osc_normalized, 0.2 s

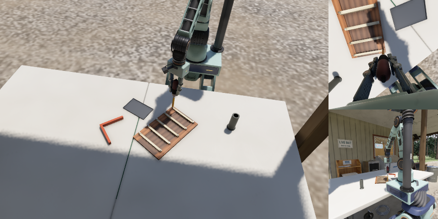R 368 -88 157, 2 -2 -100, -50 -87 0, 30. Base. Camera 1290 -49 1035, -66 -6 -75, -15 99 5

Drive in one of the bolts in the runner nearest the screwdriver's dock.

[0.002, 0.000, -0.018, 0.000, 0.000, 0.000, 0.98, 0.000, 0.000, 0.000]
